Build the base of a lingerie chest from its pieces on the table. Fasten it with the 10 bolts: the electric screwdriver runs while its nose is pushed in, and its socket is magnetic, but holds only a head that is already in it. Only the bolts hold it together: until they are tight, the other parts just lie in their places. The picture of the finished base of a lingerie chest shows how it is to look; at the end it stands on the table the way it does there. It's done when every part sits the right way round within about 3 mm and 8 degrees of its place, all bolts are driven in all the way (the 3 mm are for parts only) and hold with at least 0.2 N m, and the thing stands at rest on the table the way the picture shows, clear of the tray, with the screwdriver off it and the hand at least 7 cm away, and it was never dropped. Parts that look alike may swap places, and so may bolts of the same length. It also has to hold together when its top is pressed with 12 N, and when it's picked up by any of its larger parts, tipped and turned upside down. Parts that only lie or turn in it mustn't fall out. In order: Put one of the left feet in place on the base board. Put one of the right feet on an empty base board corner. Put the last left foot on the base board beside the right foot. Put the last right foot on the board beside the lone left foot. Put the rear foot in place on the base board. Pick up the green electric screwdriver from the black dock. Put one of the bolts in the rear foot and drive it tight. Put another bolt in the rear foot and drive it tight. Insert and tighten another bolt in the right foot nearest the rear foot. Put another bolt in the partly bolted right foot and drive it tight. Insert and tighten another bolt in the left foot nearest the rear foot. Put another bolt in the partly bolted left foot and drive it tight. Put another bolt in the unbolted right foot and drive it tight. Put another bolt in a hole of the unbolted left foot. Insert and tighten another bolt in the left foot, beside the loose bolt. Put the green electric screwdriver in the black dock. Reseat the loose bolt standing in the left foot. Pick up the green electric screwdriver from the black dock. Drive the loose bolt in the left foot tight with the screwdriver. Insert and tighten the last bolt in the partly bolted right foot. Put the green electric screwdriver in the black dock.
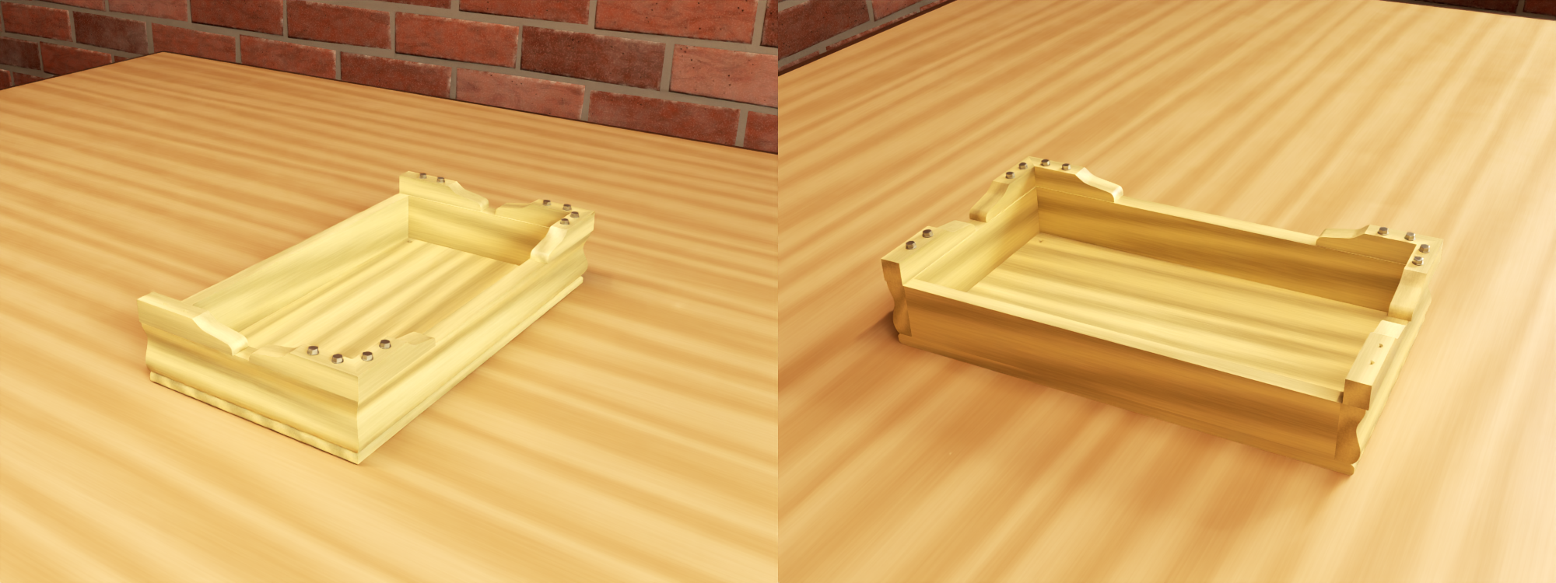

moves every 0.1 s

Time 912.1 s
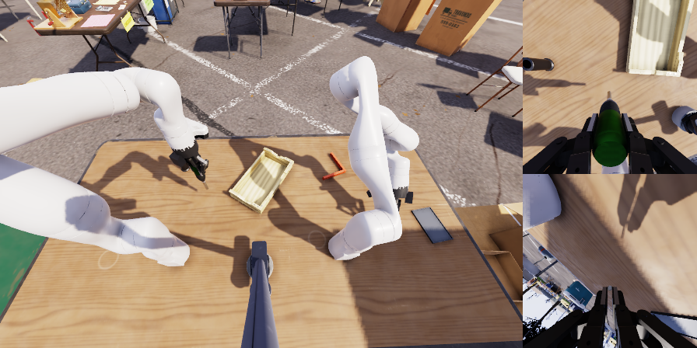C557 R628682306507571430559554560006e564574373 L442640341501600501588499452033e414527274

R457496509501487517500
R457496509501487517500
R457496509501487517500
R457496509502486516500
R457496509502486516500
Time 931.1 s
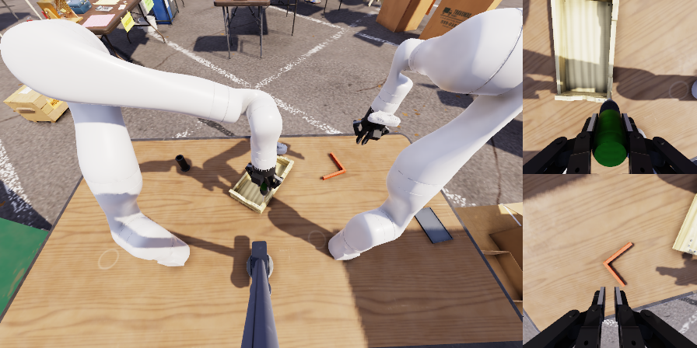C557 R601641377500600500405500530012e575529310 L502650330502600501588499452033e432534315

L500502500
L500502500
L500502500
L500502500
L500502500
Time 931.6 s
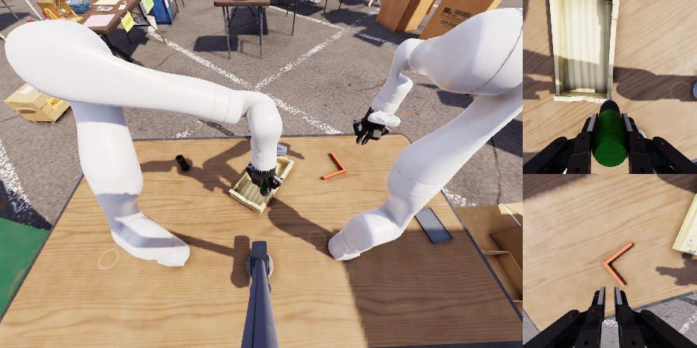C557 R601641377500600500405500530012e575529310 L502651330502600501588499452033e432534316

hold
L501502499
hold
L501502500
hold
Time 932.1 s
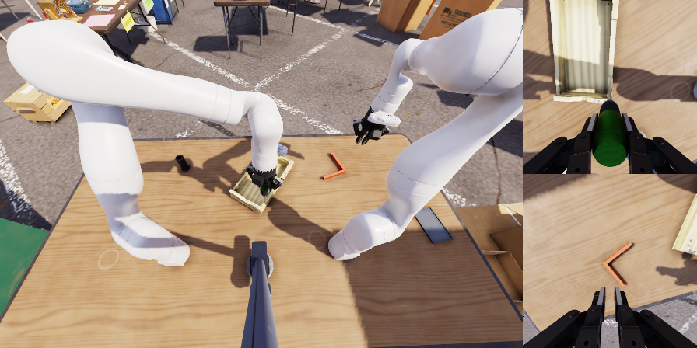C557 R601641377500600500405500530012e575529310 L502651330502600501588499452033e433534316

L500502501
L499503501
hold
L499502500
L499502500
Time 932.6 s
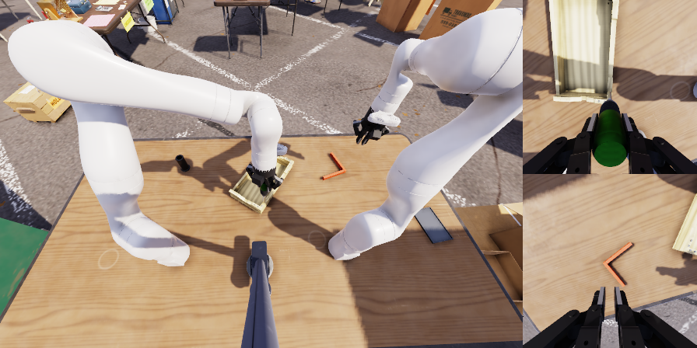C557 R601641377500600500405500530012e575529310 L502651330502600501588499452033e432534316

L499503499
hold
L500503499
L501504499
L501505500
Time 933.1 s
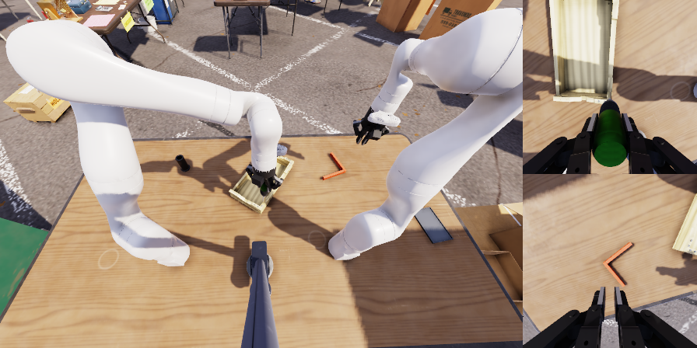C557 R601641377500600500405500530012e575529310 L502651330502600501588499452033e433534316

hold
L500504501
L500505501
L499505501
hold
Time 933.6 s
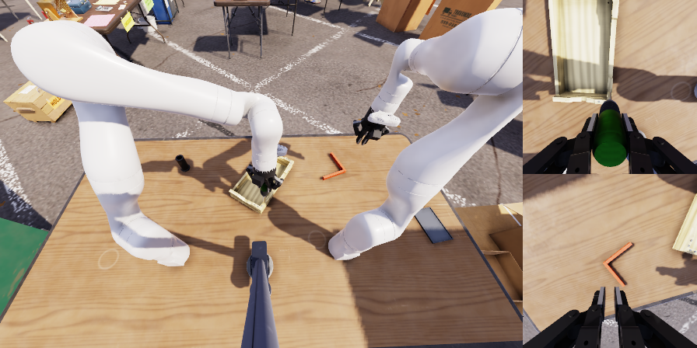C557 R601641377500600500405500530012e575529310 L502652330502600501588499452033e433534317

L499504500
L500504499
hold
hold
hold
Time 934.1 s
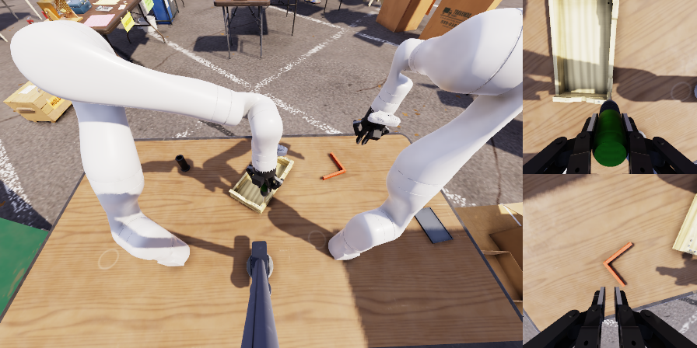C557 R601641377500600500405500530012e575529310 L502652330502600501588499452033e433534317

hold
hold
hold
hold
L499505499
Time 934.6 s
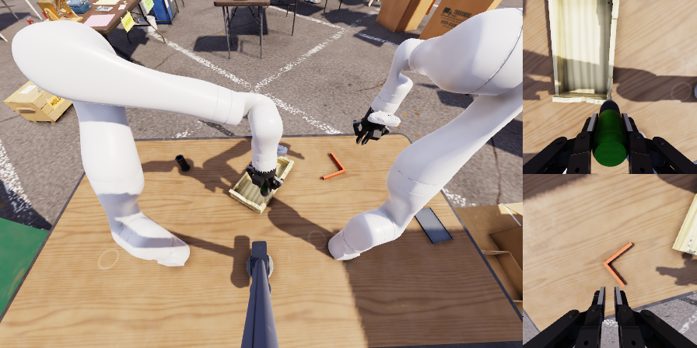C557 R601641377500600500405500530012e575529310 L502652330502600501588499452033e433534316

hold
L499505499
hold
hold
hold
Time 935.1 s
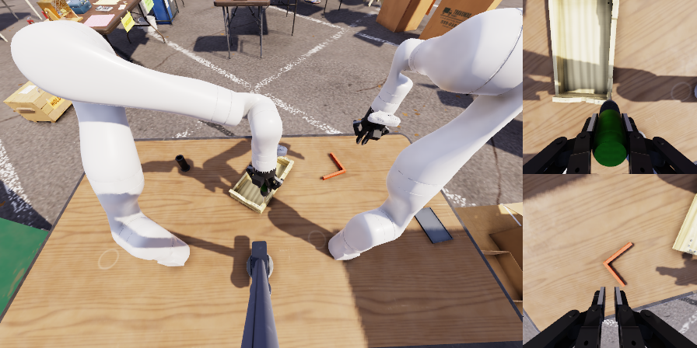C557 R601641377500600500405500530012e575529310 L502652330502600501588499452033e433534317

hold
L500505500
hold
hold
hold
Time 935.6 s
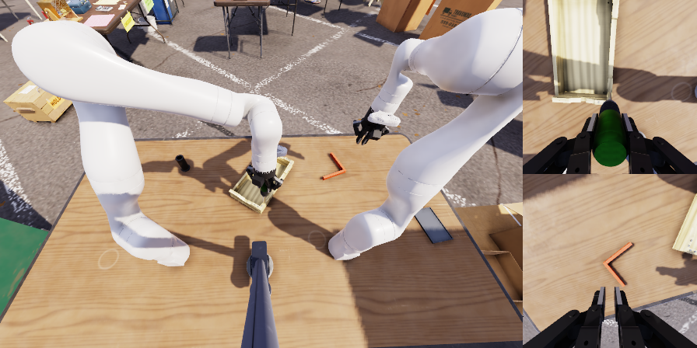C557 R601641377500600500405500530012e575529310 L502653330502600501588499452033e433534317

hold
L499504499
hold
hold
L499505499
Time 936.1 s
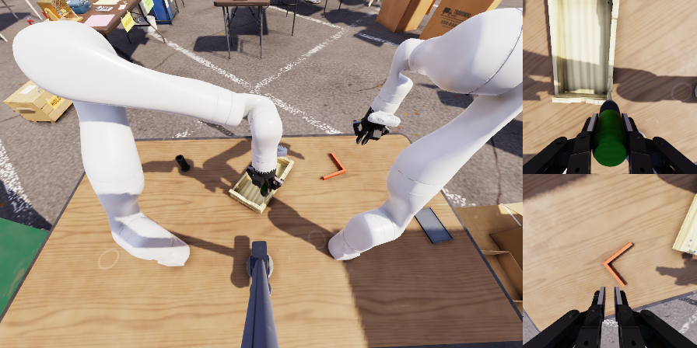C557 R601641377500600500405500530012e575529310 L502653330502600501588499452033e433534316

hold
hold
hold
L499505499
hold
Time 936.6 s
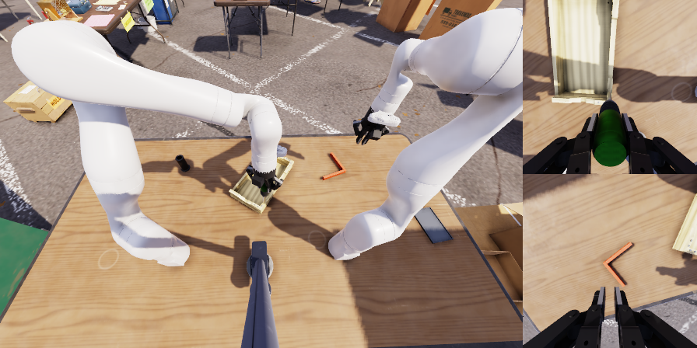C557 R601641377500600500405500530012e575529310 L502653330502600501588499452033e433534317

hold
hold
L499505499
hold
hold
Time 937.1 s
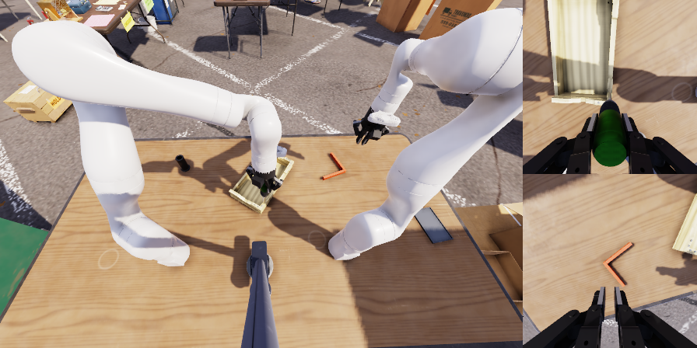C557 R601641377500600500405500530012e575529310 L502653330502600501588499452033e433534317

hold
hold
L499505499
hold
L499505499
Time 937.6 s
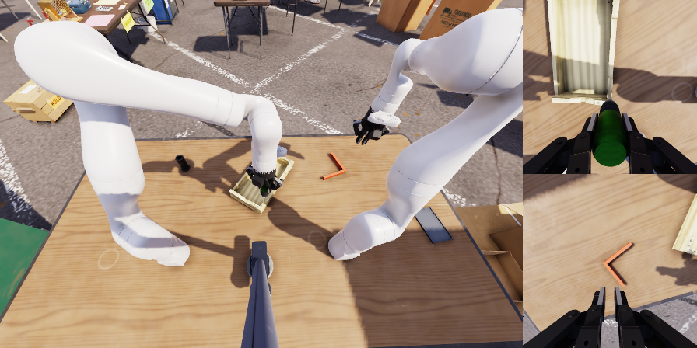C557 R601641377500600500405500530012e575529310 L502653330502600501588499453033e433535317

hold
hold
hold
L499505500
hold
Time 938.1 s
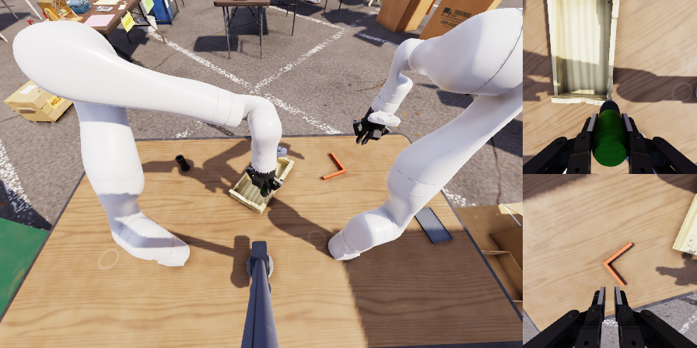C557 R601641377500600500405500530012e575529310 L502653330502600501588499452033e433534317

hold
L500505499
hold
L499506499
hold
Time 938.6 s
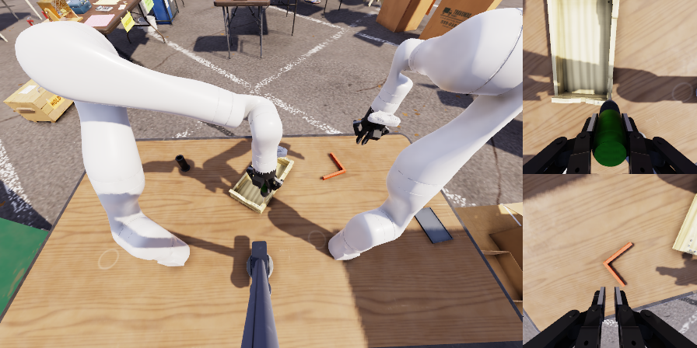C557 R601641377500600500405500530012e575529310 L502653330502600501588499452033e434535317

hold
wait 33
L499505499
L499502499
L499499500
L498498500499500498500
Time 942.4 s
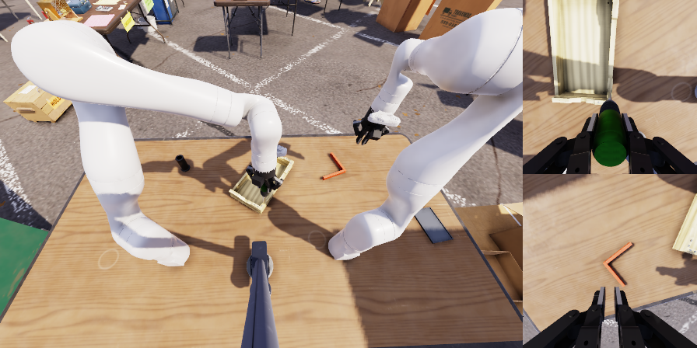C557 R601641377500600500405500530012e575529310 L502653330502600501588498452033e433534317

L495499502498500496500
L492499503496500494500
L490500505494500492500e476498503
L487501506493500490500
L485502507492501488500
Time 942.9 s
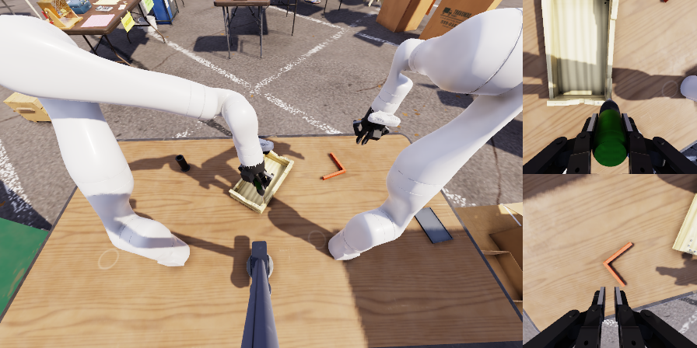C557 R601641377499600500405500530012e575529310 L497653333518598493586481453033e422533316

L484503508492500488500
L484504508492500488500
L486504507493500490500
L488503506494500491500
L492499504495500495500
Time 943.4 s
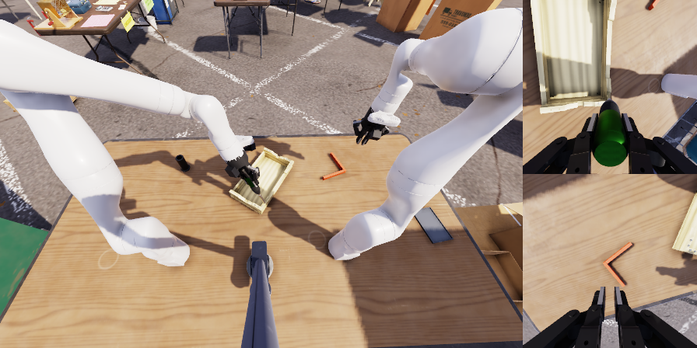C557 R601641377499600500405500530012e575529310 L490655337538591481580458456033e406535320

L494496503497500497500
L497494503
L496493503
L494487504
L491482506
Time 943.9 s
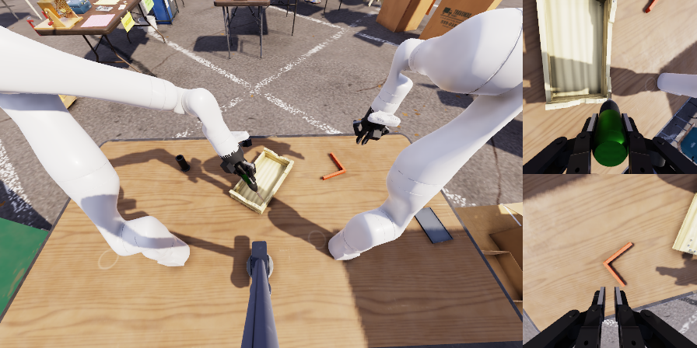C557 R601641377500600500405500530012e575529310 L487650338539590480579456457033e402534319

L484478510
L476477514500501501500e486497484
L465477519501502503500
L458478523502502505500
L454480526503502505500
